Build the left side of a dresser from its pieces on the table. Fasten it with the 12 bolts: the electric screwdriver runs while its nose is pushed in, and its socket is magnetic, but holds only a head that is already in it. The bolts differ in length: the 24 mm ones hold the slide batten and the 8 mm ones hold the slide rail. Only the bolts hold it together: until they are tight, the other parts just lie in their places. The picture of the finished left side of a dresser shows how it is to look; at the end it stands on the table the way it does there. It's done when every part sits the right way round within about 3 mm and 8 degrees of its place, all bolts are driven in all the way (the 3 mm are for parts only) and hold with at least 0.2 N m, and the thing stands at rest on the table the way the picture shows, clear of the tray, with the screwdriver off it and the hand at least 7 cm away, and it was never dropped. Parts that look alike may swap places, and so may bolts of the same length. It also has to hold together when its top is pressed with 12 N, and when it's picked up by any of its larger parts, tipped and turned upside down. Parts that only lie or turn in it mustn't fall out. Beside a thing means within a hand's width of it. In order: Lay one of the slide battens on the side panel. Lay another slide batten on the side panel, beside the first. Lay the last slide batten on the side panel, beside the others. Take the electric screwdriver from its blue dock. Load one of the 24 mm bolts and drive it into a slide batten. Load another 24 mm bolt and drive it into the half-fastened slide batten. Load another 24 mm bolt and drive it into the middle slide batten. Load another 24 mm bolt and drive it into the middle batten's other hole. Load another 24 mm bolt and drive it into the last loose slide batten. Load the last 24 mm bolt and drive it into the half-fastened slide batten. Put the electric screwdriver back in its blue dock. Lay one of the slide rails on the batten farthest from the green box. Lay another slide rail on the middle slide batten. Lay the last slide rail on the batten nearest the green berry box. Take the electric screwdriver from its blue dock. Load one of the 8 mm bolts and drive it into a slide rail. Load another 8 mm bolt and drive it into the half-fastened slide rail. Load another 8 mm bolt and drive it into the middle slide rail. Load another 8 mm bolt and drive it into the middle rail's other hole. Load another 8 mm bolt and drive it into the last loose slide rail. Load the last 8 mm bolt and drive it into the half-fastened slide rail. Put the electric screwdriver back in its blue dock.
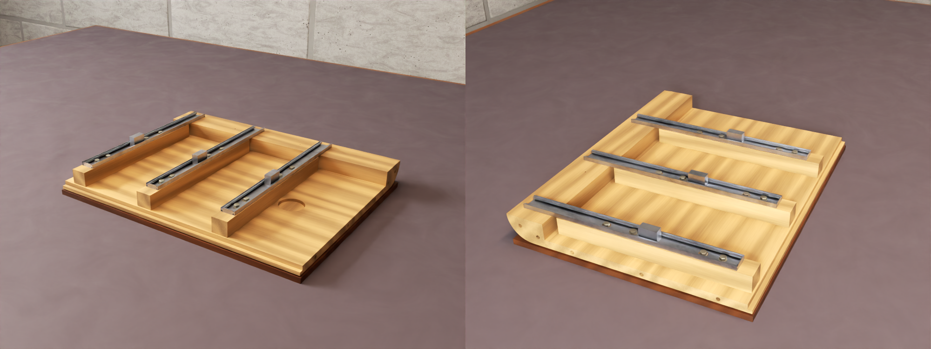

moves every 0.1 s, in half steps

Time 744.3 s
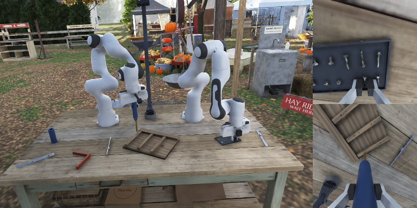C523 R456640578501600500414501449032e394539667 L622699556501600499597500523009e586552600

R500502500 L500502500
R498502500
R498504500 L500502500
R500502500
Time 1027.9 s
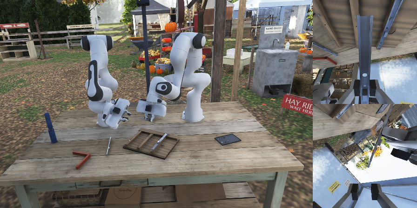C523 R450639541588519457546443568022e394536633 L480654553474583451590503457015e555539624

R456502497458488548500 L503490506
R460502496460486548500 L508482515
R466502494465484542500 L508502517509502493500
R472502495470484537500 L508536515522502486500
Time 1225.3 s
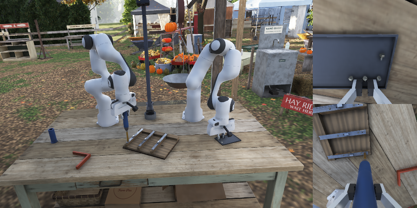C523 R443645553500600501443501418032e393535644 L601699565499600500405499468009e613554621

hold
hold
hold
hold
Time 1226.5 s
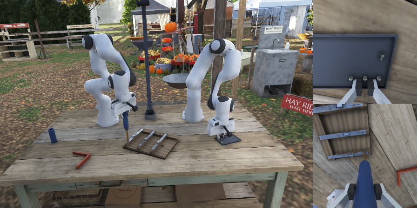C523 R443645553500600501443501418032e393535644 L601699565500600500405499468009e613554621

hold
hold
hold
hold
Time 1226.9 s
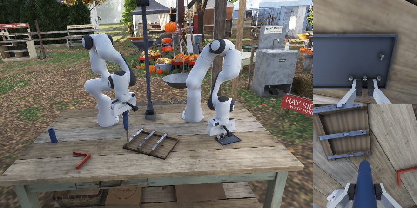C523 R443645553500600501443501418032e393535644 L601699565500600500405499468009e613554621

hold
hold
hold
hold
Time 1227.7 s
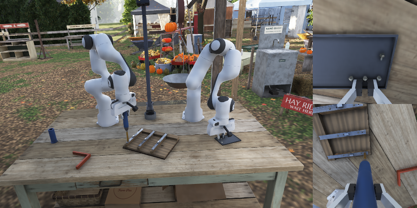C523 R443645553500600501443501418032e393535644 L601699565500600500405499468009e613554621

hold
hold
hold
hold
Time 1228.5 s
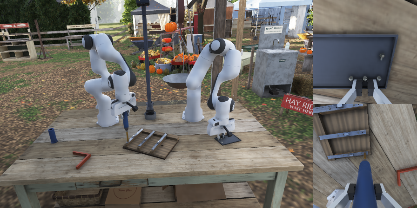C523 R443645553500600501443501418032e393535644 L601699565500600500405499468009e613554621

hold
hold
hold
hold
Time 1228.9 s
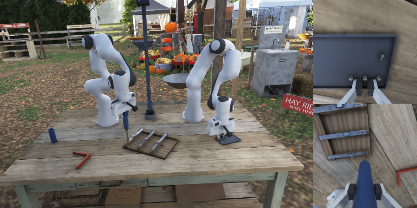C523 R443645553500600501443501418032e393535644 L601699565500600500405499468009e613554621

hold
hold
hold
hold
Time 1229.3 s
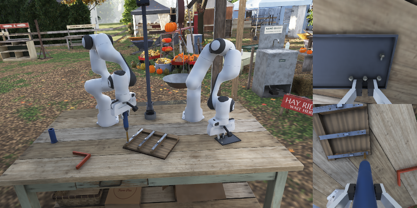C523 R443645553500600501443501418032e393535644 L601699565500600500405499468009e613554621

hold
hold
hold
hold
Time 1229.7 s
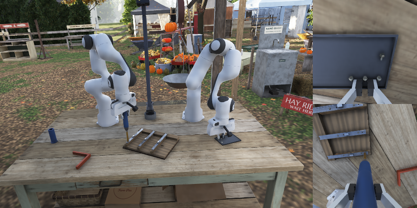C523 R443645553500600501443501418032e393535644 L601699565500600500405499468009e613554621

hold
hold
hold
hold
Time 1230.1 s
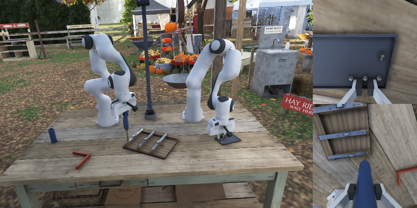C523 R443645553500600501443501418032e393535644 L601699565500600500405499468009e613554621

hold
hold
hold
hold
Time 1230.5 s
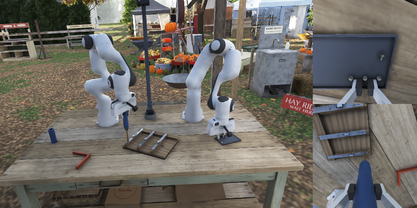C523 R443645553500600501443501418032e393535644 L601699565500600500405499468009e613554621

hold
hold
R500504500 L500500500500500500491
R500506500
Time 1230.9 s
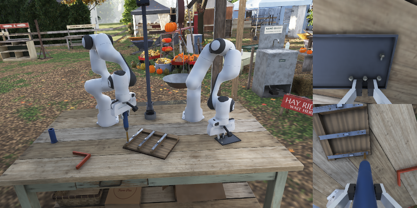C523 R443645553500600501443501418032e393535644 L601699565500600500405499468003e613554621

R500508500
hold
R500506502
hold
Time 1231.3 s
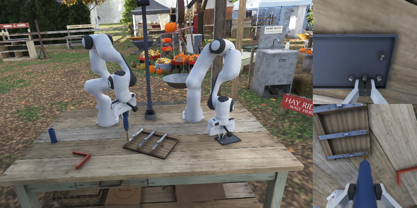C523 R443646553500600500443500418032e393535643 L601699565500600500405499468002e613554621

R500506500 L498496500
L498484500
R500506500 L496470498502492500500
L485460490507474505500
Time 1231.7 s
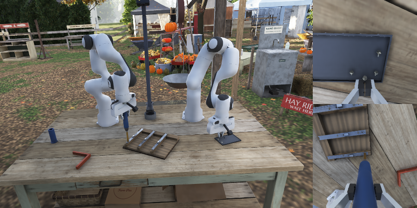C523 R443646553501600501443501418032e393535643 L600696564499600500406499466002e610551623

R498506502 L472458485515458510500e469474523
L460462483521448510500
L456470481523444509500
L456476479525444507500
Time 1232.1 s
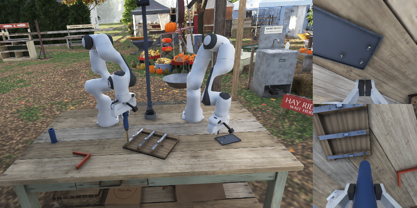C523 R443646553501600500443501418032e393535643 L593688561491599512424501434002e604547626

R500506502 L458480479527444507500
L458484481528444505500
L460486481530444501500
L462488484532446500500
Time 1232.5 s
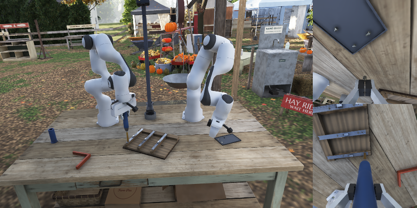C523 R443646553501600500443501418032e393535643 L583684556478594528463518409002e604548622

R500506500 L464488484534448498500
L464490484535448496500
L464490484535450494500e512520469
L465488486537450492500
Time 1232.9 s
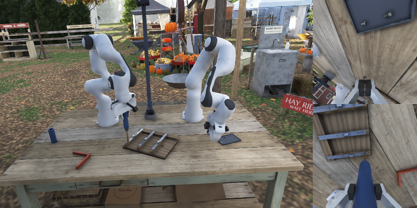C523 R443646553501600501443501418032e393535643 L575682553468586541501543410002e605551615

L465488486539452490500
L463490488540454488500
R500506502 L463490490540454488500
L463488490542456485500
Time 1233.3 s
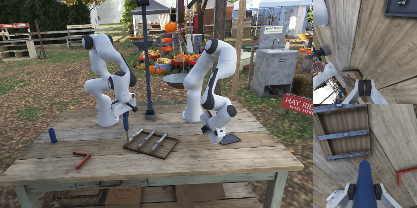C523 R443646553501600500443501418032e393535643 L567680551459575552535566433002e605555608

L463488492542458483500
R500506500 L462490494542458483500
L464490496544460481500
L462490496547462479500
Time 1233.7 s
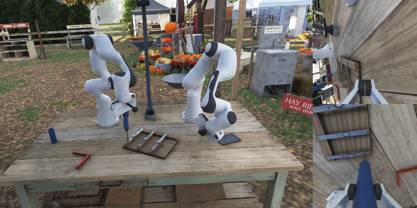C523 R443646553500600501443501418032e393535643 L559677549451562561560575472002e603559602

L458488497547464479500
R500506502 L458488501547466477500
L457490503547468475500
L457492505549470475500e495518477
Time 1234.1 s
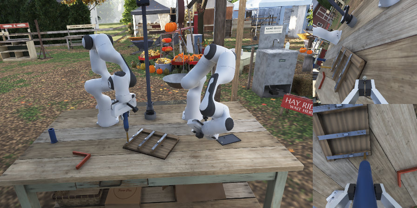C523 R443647553500600500443501418032e393535643 L550675550444549567575564515002e601562596

L455490507551472476500
L452490511551474476500
R498508500 L450488514551476474500
L450490516552478472500
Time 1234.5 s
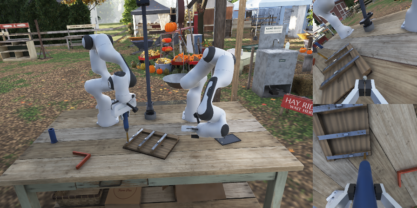C523 R443647553501600501443501418032e393535643 L540672552439534572579535551002e598565591

L448488518551482474500
R500506502 L446490518549486475500
R500504502 L448490516540490480500
R500498502 L456492513525494489500
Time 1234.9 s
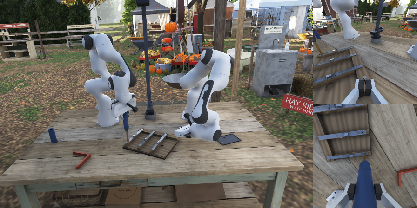C523 R443646553501600500443501418032e393535643 L529670556437520575576503564002e594568587

R500494500 L469494511511496495500
L483498506
L494498501500500500500
R500502500
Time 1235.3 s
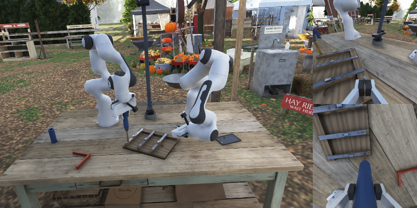C523 R443646553501600501443501418032e393535643 L526670557436519574576500565002e592567587

R500504502
R500506502
R500508500
R500508500
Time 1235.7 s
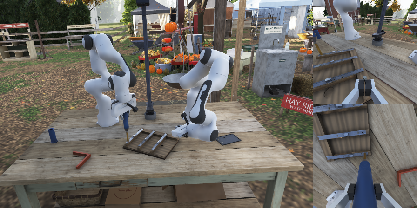C523 R443647553500600501443501418032e393535643 L526670557436519574576500565002e592567587

hold
hold
hold
hold
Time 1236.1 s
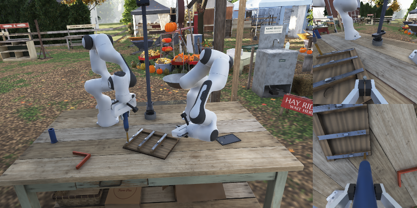C523 R443647553500600501443501418032e393535643 L526670557436519574576500565002e592567587

hold
hold
hold
hold
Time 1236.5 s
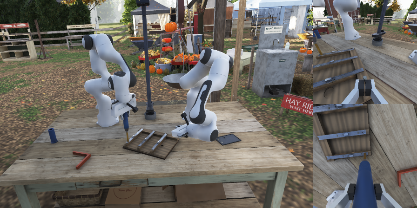C523 R443647553500600501443501418032e393535643 L526670557436519574576500565002e592567587

hold
hold
hold
hold
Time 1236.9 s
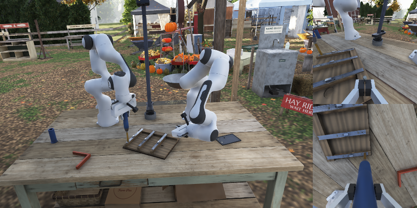C523 R443647553500600501443501418032e393535643 L526670557436519574576500565002e592567587

hold
hold
hold
R500502502
